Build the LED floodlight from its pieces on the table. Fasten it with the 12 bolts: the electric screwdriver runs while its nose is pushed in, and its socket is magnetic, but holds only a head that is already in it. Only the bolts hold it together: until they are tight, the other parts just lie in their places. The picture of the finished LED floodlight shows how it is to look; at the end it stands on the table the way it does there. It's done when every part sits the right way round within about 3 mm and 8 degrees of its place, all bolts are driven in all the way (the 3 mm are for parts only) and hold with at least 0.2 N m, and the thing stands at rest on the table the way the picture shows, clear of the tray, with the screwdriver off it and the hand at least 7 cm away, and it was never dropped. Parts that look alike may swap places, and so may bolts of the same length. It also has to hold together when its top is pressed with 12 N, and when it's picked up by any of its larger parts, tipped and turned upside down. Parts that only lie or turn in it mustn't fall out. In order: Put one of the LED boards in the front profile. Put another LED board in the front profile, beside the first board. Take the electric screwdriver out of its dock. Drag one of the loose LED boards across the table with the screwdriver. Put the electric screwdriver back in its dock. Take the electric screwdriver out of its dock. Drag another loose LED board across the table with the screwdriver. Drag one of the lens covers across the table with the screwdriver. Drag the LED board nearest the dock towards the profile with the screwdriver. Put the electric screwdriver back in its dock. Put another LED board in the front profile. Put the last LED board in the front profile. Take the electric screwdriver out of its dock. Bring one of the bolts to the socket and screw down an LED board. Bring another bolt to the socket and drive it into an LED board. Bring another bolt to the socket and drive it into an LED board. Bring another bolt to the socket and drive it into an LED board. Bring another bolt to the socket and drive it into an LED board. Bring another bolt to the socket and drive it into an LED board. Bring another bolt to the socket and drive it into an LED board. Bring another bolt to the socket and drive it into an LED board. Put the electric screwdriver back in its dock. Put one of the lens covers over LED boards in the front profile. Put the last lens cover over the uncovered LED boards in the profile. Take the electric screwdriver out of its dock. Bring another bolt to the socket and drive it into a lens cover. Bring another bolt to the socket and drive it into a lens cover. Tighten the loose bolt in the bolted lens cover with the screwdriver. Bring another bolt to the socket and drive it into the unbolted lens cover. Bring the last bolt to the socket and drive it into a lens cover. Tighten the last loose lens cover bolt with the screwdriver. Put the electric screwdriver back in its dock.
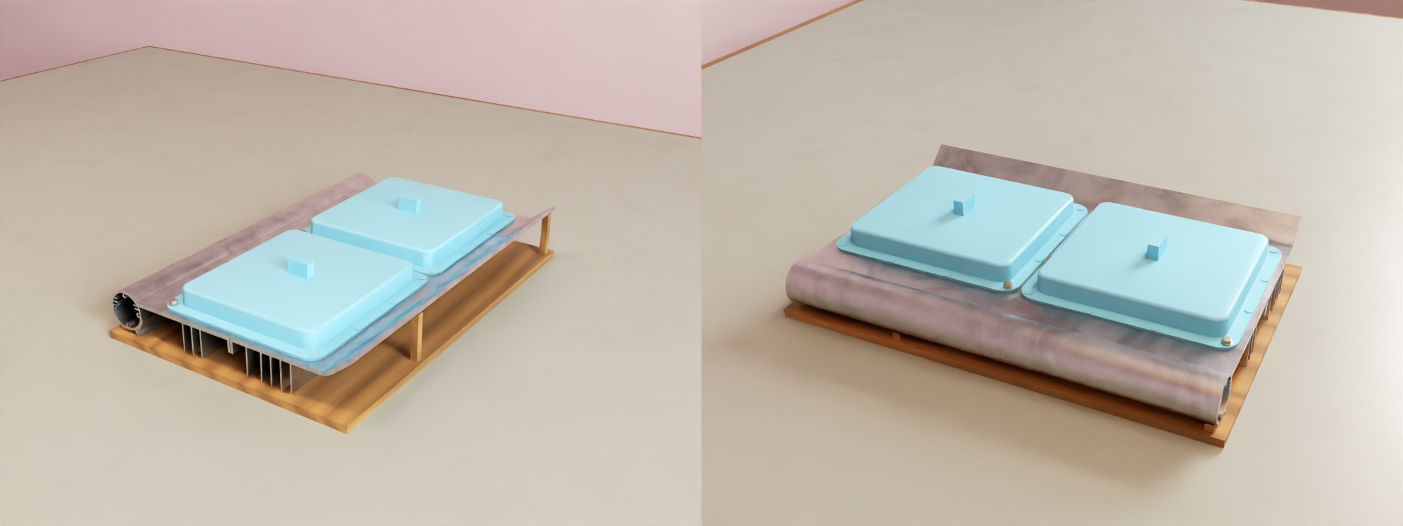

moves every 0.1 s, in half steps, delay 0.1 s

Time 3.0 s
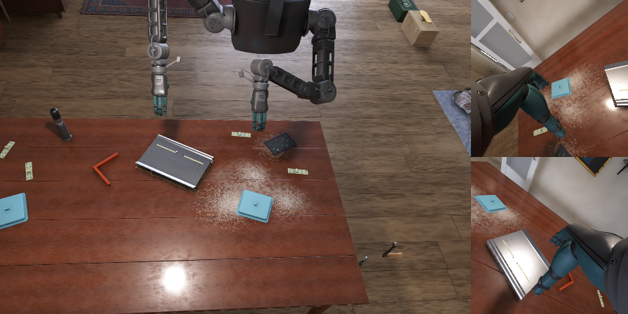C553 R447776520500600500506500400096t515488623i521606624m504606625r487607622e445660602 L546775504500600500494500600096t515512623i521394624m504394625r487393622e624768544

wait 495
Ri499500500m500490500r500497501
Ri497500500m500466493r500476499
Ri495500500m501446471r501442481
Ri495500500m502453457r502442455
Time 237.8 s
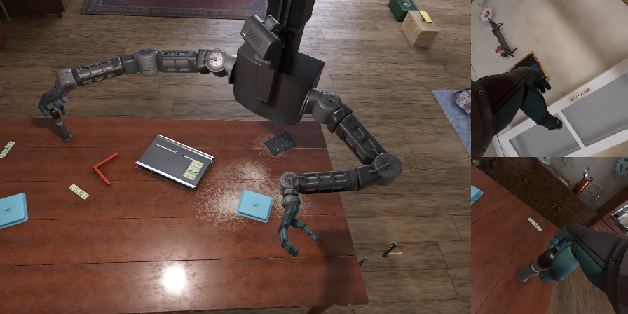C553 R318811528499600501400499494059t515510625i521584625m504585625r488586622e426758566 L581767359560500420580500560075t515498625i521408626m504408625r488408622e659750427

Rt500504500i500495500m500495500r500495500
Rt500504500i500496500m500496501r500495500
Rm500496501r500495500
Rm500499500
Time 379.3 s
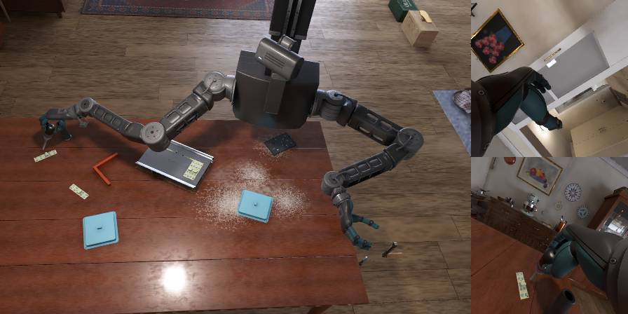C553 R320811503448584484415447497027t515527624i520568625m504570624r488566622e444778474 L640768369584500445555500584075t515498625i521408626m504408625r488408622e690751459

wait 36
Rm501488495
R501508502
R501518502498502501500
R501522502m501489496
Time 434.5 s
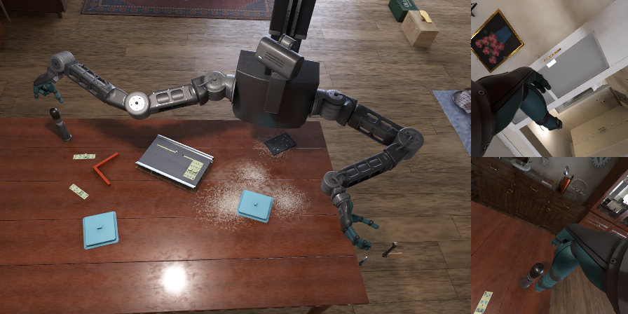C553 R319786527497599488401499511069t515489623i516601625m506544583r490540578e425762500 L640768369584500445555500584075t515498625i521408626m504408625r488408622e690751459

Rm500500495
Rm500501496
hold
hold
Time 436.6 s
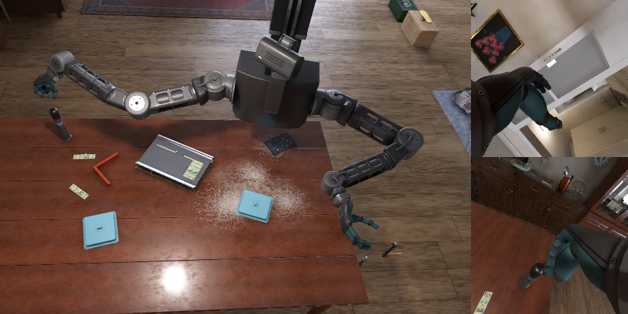C553 R319786527497599488401499511000t518538602i520551601m506544572r490541564e425762500 L640768369584500445555500584075t515498625i521408626m504408625r488408622e690751459

Rt500493504m500500502r500500502
Rt500497502
hold
hold
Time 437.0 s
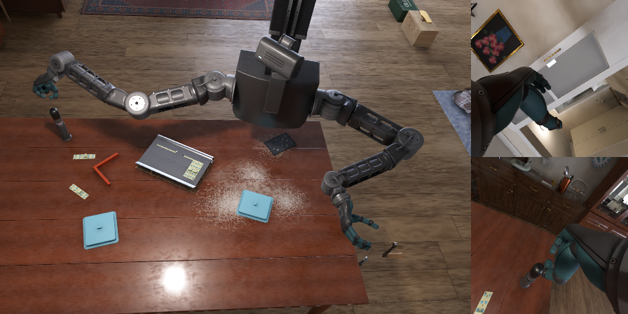C553 R319786527497599488401499511007t518531607i518563608m506544574r490540566e425762500 L640768369584500445555500584075t515498625i521408626m504408625r488408622e690751459

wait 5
R499498503501502502500
R499498503501504502500e501514502
R499498503502504504500
R499496503501504506500e503522505
R498494501501504506500e504526507
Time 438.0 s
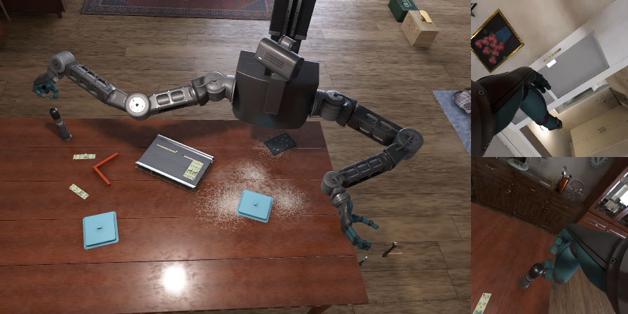C553 R319786528495599489401496514008t518531607i518563608m506544574r490540566e425766501 L640768369584500445555500584075t515498625i521408626m504408625r488408622e690751459

R498496501501506506500e503530510
R497496499501506506500e503534510
R498492501502504508500e504532512
R500494496502504508500e505538513
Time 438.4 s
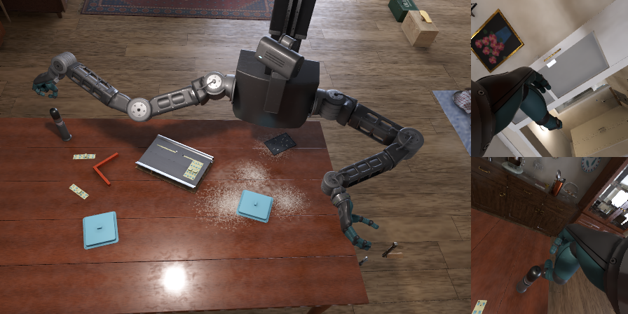C553 R318784528490599490402492517008t518531607i518563608m506544574r490540566e426770502 L639768369584500445555500584075t515498625i521408626m504408625r488408622e690751459

R501494493503504510500e508538519
R500494491503502510500e508540523
R501494490503502510500e507540526
R503498485502500508500e509542529
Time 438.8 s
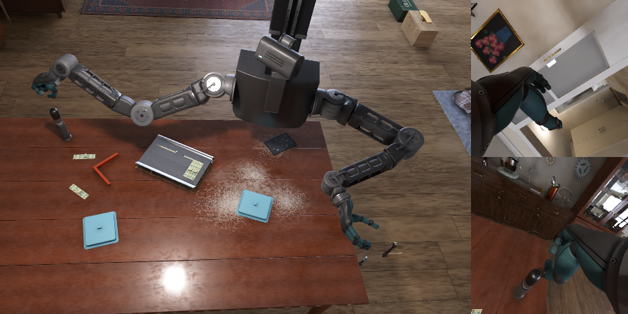C553 R318783527483598493403485520008t518531607i518563608m506544574r490540566e427779506 L640768369584500445555500584075t515498625i521408626m504408625r488408622e690750459

R507496483502498508500e509540534
R507500480502496508500e511540537
R510504476501494506500e511538542
R513506473501494506500e511534546
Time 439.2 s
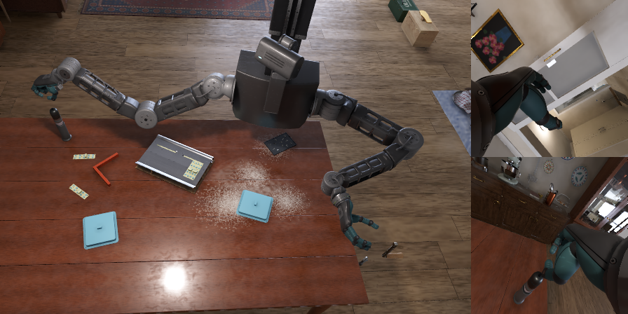C553 R319783523476597495404478518008t518531607i518563608m506544574r490540566e430790515 L640768369584500445555500584075t515498625i521408626m504408625r488408622e690751459

R514512472502494504500e513532550
R518518470503492501500e514526551
R521522471502490499500e514524551
R523524471502490499500e513520554
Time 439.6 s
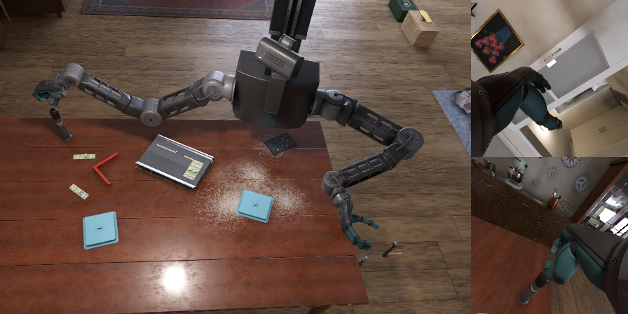C553 R322785517475597495404475513008t518531607i518563608m506544574r490540566e432794523 L640768369584500445555500584075t515498625i521408626m504408625r488408622e690751459

R526530472503490496500e514516556
R527532474502490495500e513510554
R531536477502492495500e513508554
R532538478502492492500e512504552
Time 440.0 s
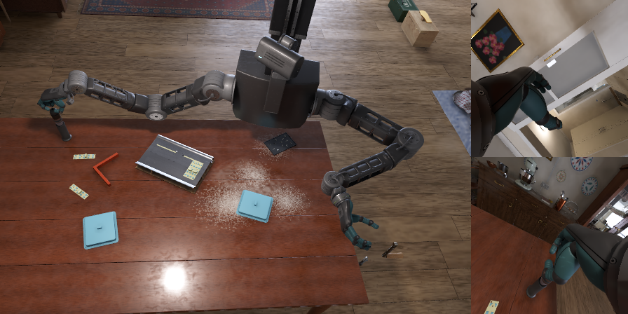C553 R328792510477597496403478505008t518531607i518563608m506544574r490540566e436798538 L639768369584500445555500584075t515498625i521408626m504408625r488408622e690751459

R532538483503492489500e511500549
R532536487501492490500e511498546
R531536490501492490500e512496543
R530536493503494489500e510492540
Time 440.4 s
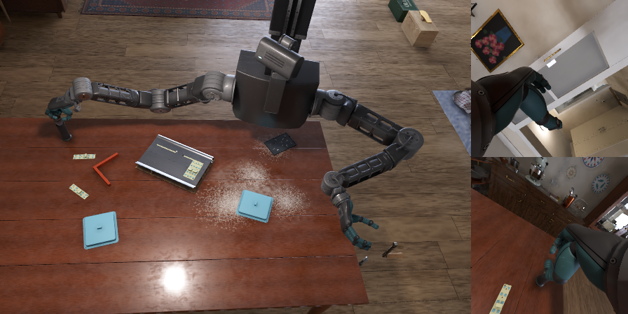C553 R334799507483599497401483500008t518531607i518563608m506544574r490540566e438798546 L639768369584500445555500584075t515498625i521408626m504408625r488408622e690751459

R528534494504496491500e508492536
R528530496502496492500e508494532
R524526498502498492500e507494526
R521522500502498492500e504492520
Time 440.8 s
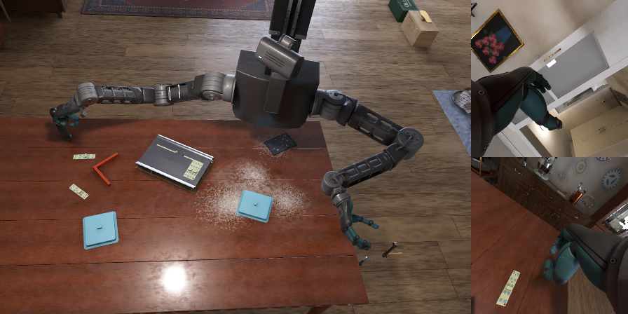C553 R342807506490600499401490496008t518531607i518563608m506544574r490540566e440797555 L640768369584500445555500584075t515498625i521408626m504408625r488408622e690751459

R515516499501498493500
R511510499e502494512
R506506499501500497500
hold
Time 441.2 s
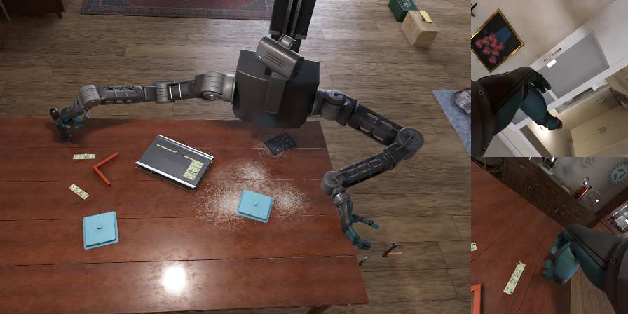C553 R345810506494600499400494495008t518531607i518563608m506544574r490540566e441795558 L640768369584500445555500584075t515498625i521408626m504408625r488408622e690751459

hold
R500500500
hold
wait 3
R500512500
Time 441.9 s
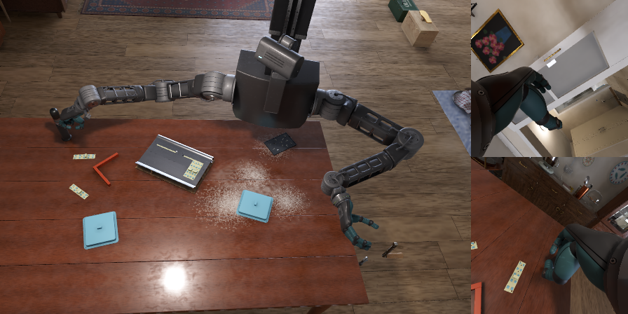C553 R345811506495600500400495495008t518531607i518563608m506544574r490540566e441795558 L639768369584500445555500584075t515498625i521408626m504408625r488408622e690751459

R503534501
R503558501
R503576501
R502584499498498501500
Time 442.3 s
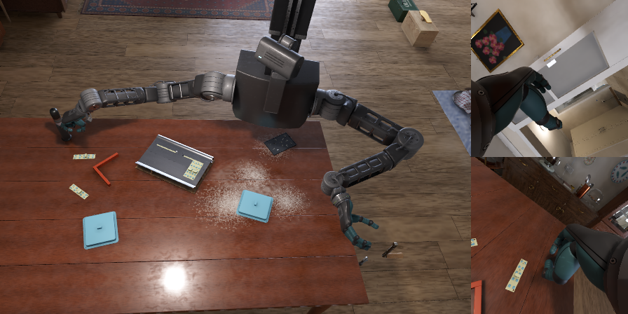C553 R345819506495600500400495495008t518531607i518563608m506544574r490540566e444799558 L640768369584500445555500584075t515498625i521408626m504408625r488408622e690751459

R502584499e520522503
R502576499
R500564500
R497544499
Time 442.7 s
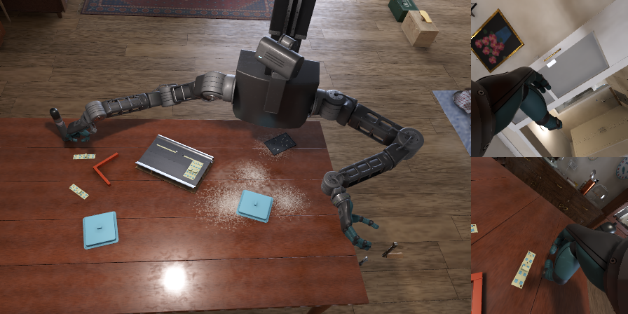C553 R346837506495600499400495494008t518531607i518563608m506544574r490540566e448803558 L640768369584500445555500584075t515498625i521408626m504408625r488408622e690751459

R498518501
hold
hold
R500500500
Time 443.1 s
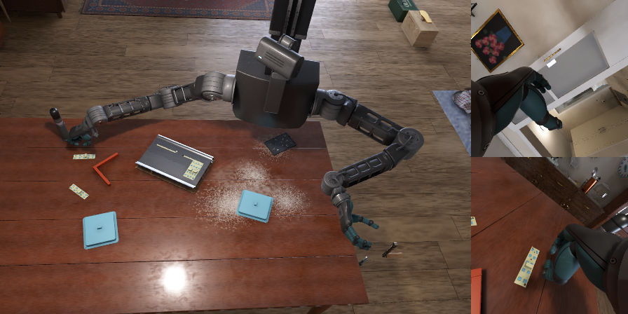C553 R345840506495600499400495494008t518531607i518563608m506544574r490540566e448804558 L640768369584500445555500584075t515498625i521408626m504408625r488408622e690751459

hold
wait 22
R501506497
R505520488
R512536480
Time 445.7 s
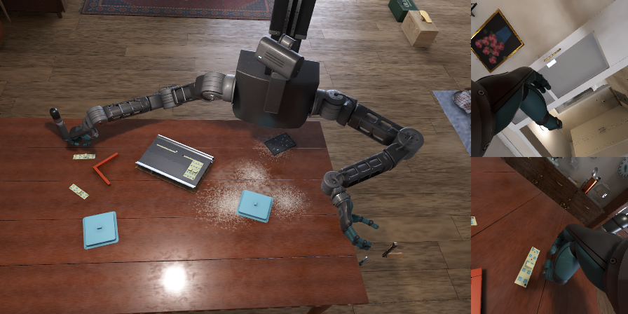C553 R345841505495600499400495494008t518531607i518563608m506544574r490540566e448804558 L639768369584500445555500584075t515498625i521408626m504408625r488408622e690751459

R514544476
R513546477502502499500
R510538485
R505526493e503504501
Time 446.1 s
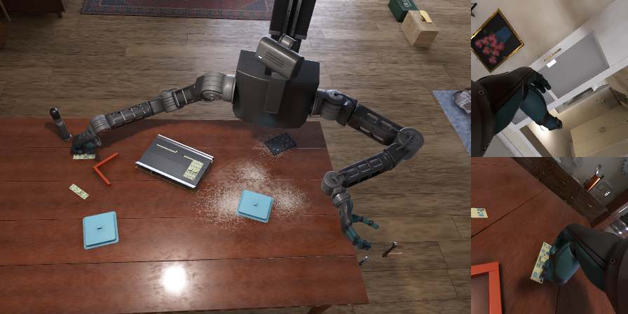C553 R348851501495600500400495495008t518531607i518563608m506544574r490540566e449807555 L640768369584500445555500584075t515498625i521408626m504408625r488408622e690751459

R502522499
R500518500
R502510499
hold
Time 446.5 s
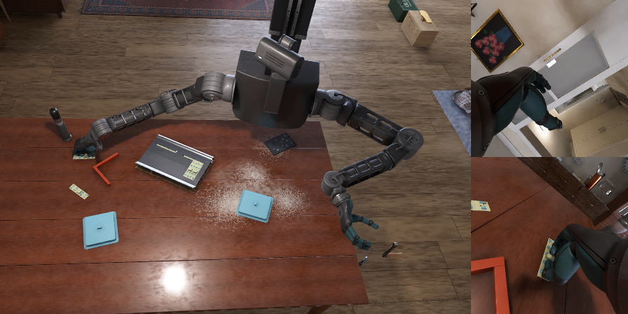C553 R349855500495600500400495495007t517531606i518563608m506544574r490540566e450808555 L639768369584500445555500584075t515498625i521408626m504408625r488408622e690751459

hold
Rt500505500i501495500
hold
Ri500500499
Rt500498500i500499499
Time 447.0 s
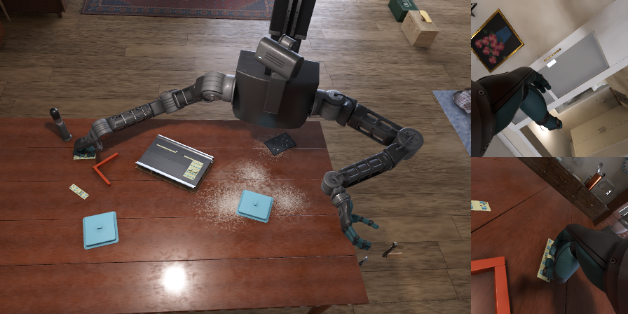C553 R349855500495600500400495495003t517535606i518561608m506544574r490540566e450808555 L639768369584500445555500584075t515498625i521408626m504408625r488408622e690751459

Rt500500499i500496499m500500499r500500499
Rt501501498i501495498m500500497r500500497
Rt501502499i501496499m500500497
Rt500503499i500497499m500500497r500500497
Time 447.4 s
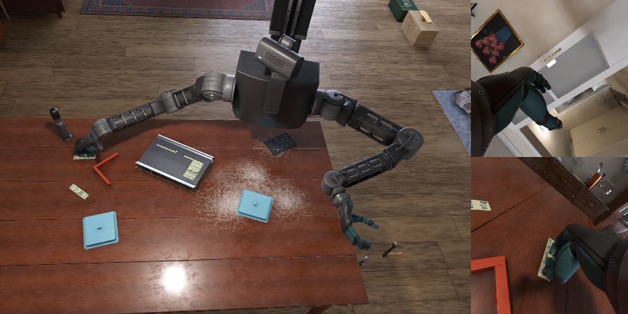C553 R349855500495600500400495495000t518536605i519557606m506543572r490540564e450808555 L639768369584500445555500584075t515498625i521408626m504408625r488408622e690751459

Ri500497500m500500497r500500497
Rm500500497
Rt500503499i500497499m500500497r500500497
Rm500500497
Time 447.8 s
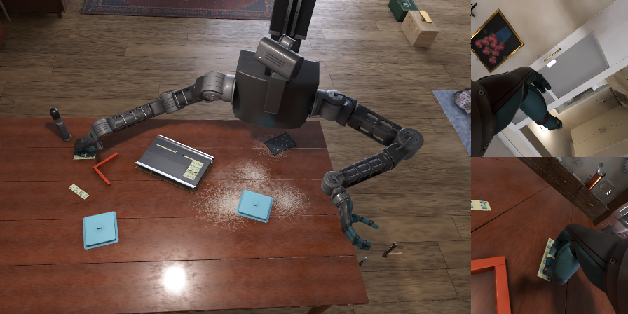C553 R349855500495600500400495495000t518536605i519556607m506544567r490540560e450808555 L639768369584500445555500584075t515498625i521408626m504408625r488408622e690751459

Ri501496499m500500497r500501497
Rm500500497
Rt501504499m500501498r500501498
Rr500501499
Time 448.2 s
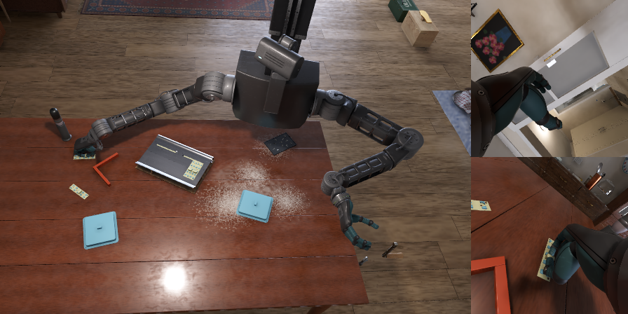C553 R349855500495600500400495495000t518536605i519556607m506544564r490542557e450808555 L639768369584500445555500584075t515498625i521408626m504408625r488408622e690751459

Ri500496498m500501499r500501499
Rr500501499
hold
hold
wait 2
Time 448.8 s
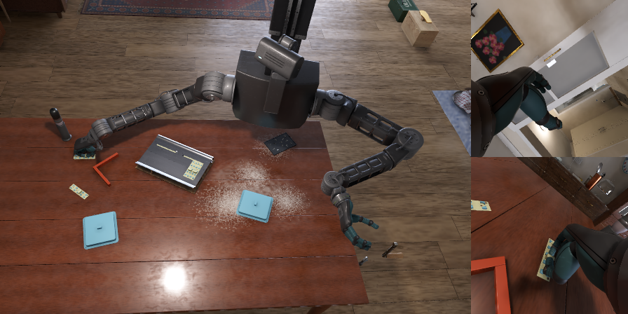C553 R349855500495600500400495495000t518536606i519556607m506545563r490543556e450808555 L639768369584500445555500584075t515498625i521408626m504408625r488408622e690751459

Rt500504498
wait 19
R498490501
R498472501
R497448499t500504499
R498426496
R499412498
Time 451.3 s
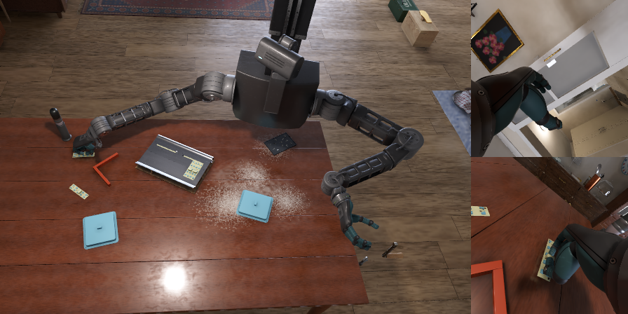C553 R348847500495600500400495495000t518537606i519556608m506545563r490543556e448806556 L640768369584500445555500584075t515498625i521408626m504408625r488408622e690751459

R500412500e484476509
R500414500
R501412502
R500410500
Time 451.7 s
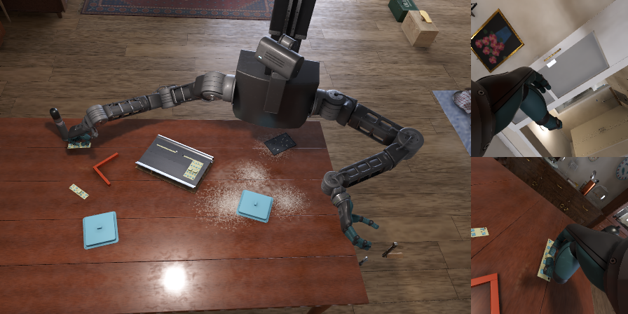C553 R348828500495600500400495495000t518537606i519556608m506545563r490543556e445801557 L640768369584500445555500584075t515498625i521408626m504408625r488408622e690751459

R498410501
R497408499e473468496
R499410498
R501410497
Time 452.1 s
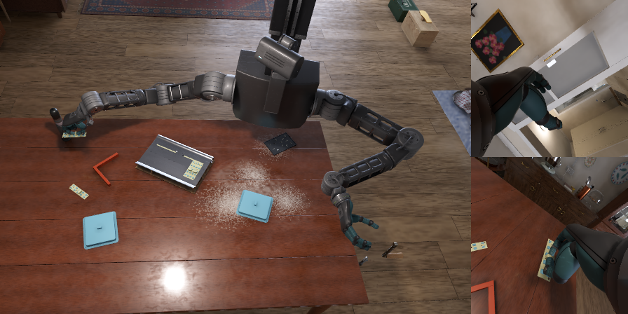C553 R348808500495600500400495495000t518537606i519556608m506545563r490543556e439795555 L640768369584500445555500584075t515498625i521408626m504408625r488408622e690751459

R498410496
R497420499
R498436501e480470493
R501460502
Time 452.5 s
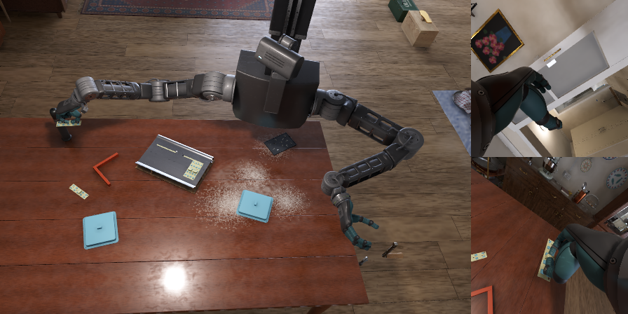C553 R348792500495600500400495495000t517537606i519556608m506545563r490543556e435790553 L639768369584500445555500584075t515498625i521408626m504408625r488408622e690751459

R501482502
hold
hold
hold
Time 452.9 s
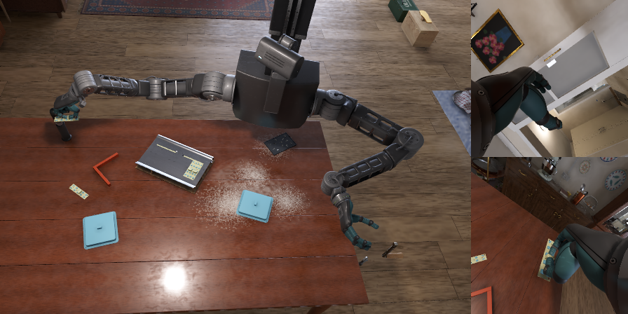C553 R348787500495600500400495495000t517537606i519556608m506545563r490543556e433787552 L640768369584500445555500584075t515498625i521408626m504408625r488408622e690751459

Rt501504498
hold
R500498500 L500498500
R500490500e501490502 L500488500e500488500
R500474500e501474502 L500474500e500474500
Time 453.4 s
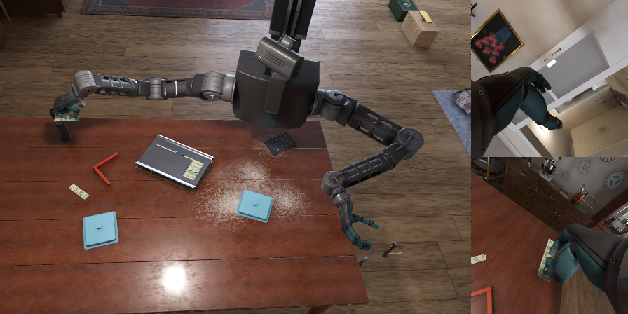C553 R348786500495600500400495495000t518537606i519556608m506545563r490543556e433787552 L640768369584500445555500584075t515498625i521408626m504408625r488408622e690750459

R499466498e501466502 L500466500e500466500
R499470498e501470502 L500472500e500470500
R500484500 L500484500
L500496500
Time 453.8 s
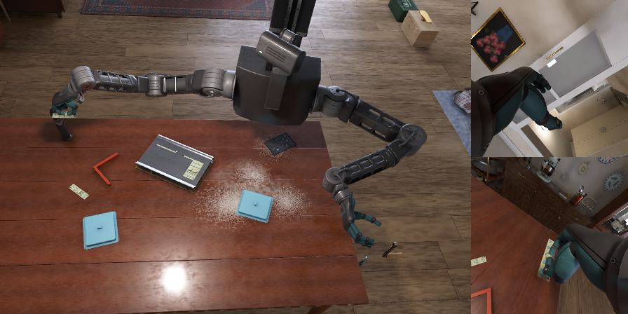C553 R348780500495600500400495495000t518537606i519556608m506545563r490543556e433780553 L639761369584500445555500584075t515498625i521408626m504408625r488408622e690744459

hold
hold
R500500500
hold
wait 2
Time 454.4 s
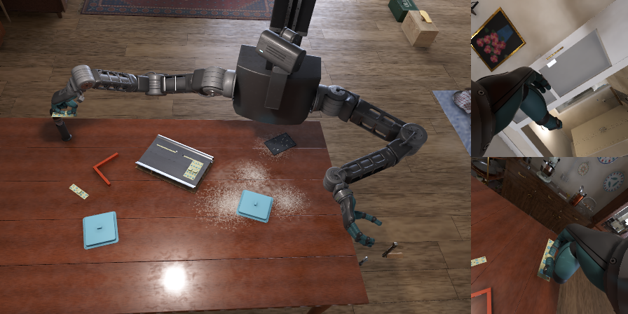C553 R348780500495600500400495495000t518537606i519556608m506545563r490543556e433781552 L639761369584500445555500584075t515498625i521408626m504408625r488408622e690744459

B500500492
B500500477
B500500459
B500500445
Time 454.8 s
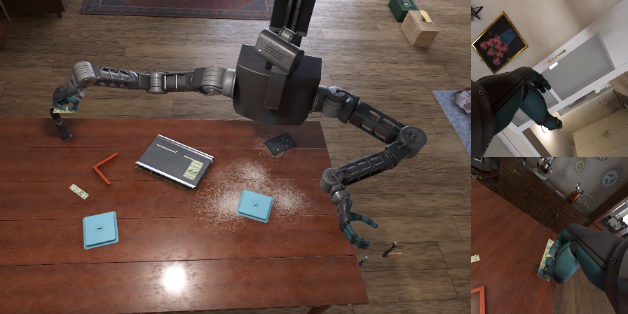C553 R347780514495600500400495501000t518537606i519556608m506545563r490543556e435781561 L629761365580500440560500580075t515498625i521408626m504408625r488408622e686744451

B500500438
B500500439
B501500446
B501500459
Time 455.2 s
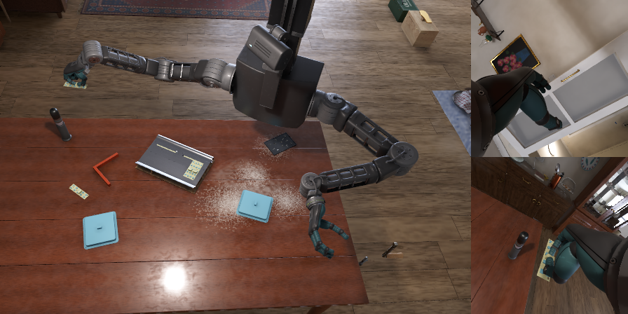C553 R348780553495600501402495519000t518537606i519556608m506545563r490543556e443781583 L600761356568500427573500568075t515498625i521408626m504408625r488408622e670744431

B500500477
hold
hold
hold
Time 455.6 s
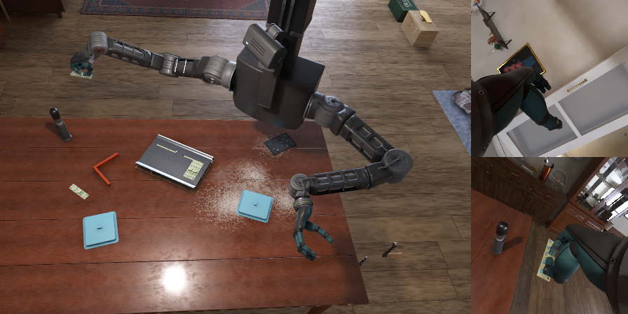C553 R349780561495600501403495523000t518537606i519556608m506545563r490543556e446781588 L593761355565500424576500565075t515498625i521408626m504408625r488408622e666744427

hold
hold
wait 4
Ri501495497
hold
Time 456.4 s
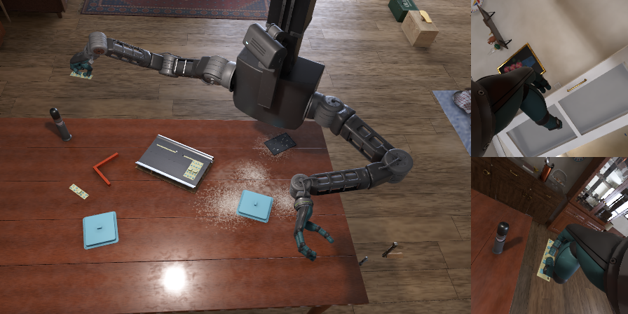C553 R349780561495600501403495523000t518537606i519556608m506545563r490543556e446781588 L593761355565500424576500565075t515498625i521408626m504408625r488408622e666744427

hold
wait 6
R502502495500498500500
R501506486500494500500
R503508476500488500500
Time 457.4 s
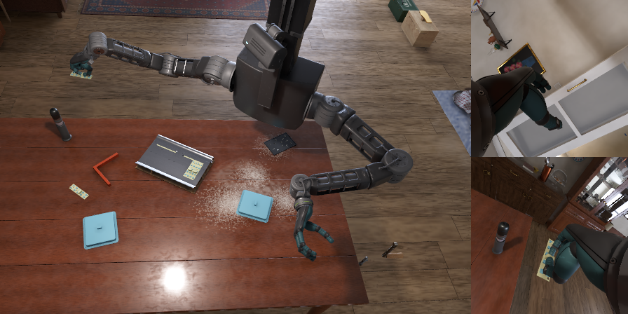C553 R349780561495600501403495522000t518537606i519556607m506545563r490543556e446781588 L593761355565500424576500565075t515498625i521408626m504408625r488408622e666744427

R505510468500484500500e501514488
R507514458500480500500
R510518447500476500500e500520484
R512520439500470500500
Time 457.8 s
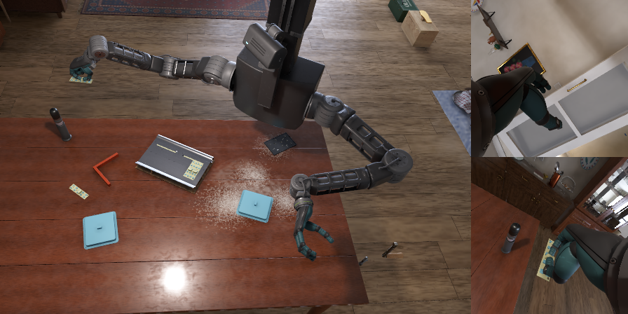C553 R350782554495600501401495511000t518537606i519556607m506545563r490543556e446783586 L593761355565500424576500565075t515498625i521408626m504408625r488408622e666744427

R516520428498464501500e501526477
R521522421500458500500e502530470
R527524411499452498500e501530468
R533524405499448498500e500528466
